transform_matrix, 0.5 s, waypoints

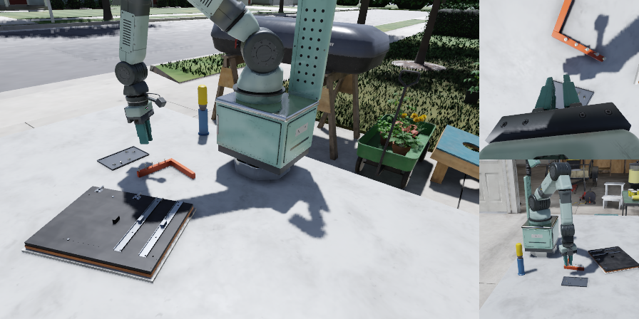R 231 -323 83, -2 10 -100, 88 47 3, 19. Camera 778 489 527, -70 -53 -48, -61 79 3
matrix: -0.474 0.880 -0.020 0.231 0.875 0.474 0.097 -0.323 0.095 0.028 -0.995 0.083; gripper: 0.019

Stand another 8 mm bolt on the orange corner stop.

matrix: -0.824 0.526 0.211 0.240 0.512 0.850 -0.122 -0.396 -0.243 0.008 -0.970 0.071
